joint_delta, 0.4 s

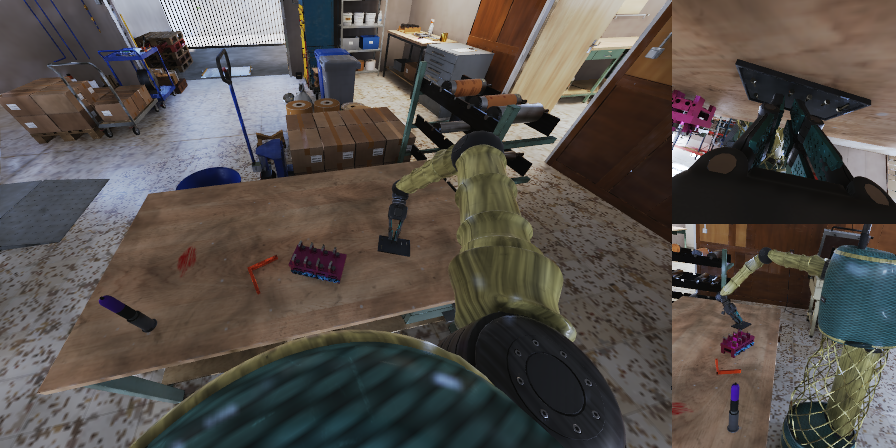R joints 95 48 20 63 -20 -85 -163, 601 -583 803, -58 50 -64, -65 -76 0, 12. Torso joints 764. Base. Head -27 47. Camera 122 -38 1612, 61 -31 -73, -45 -89 0

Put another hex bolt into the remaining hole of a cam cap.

R490497503492503501496500
